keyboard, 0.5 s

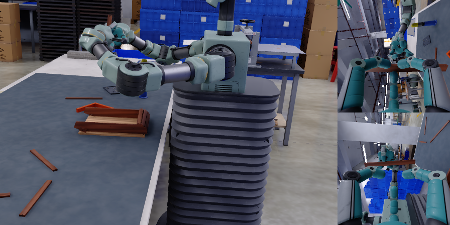R -245 271 1732, -8 0 -100, 44 90 -4, 40, tips 0 -28 133, 24 14 133, -24 14 133. L -237 235 1629, 12 4 99, 39 91 -8, 20, tips 0 18 132, 15 -7 131, -16 -9 132. Base. Camera 652, 2 33 94, 100 -5 0

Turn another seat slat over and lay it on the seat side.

L> a1 r2 w6 i1 l1 x15
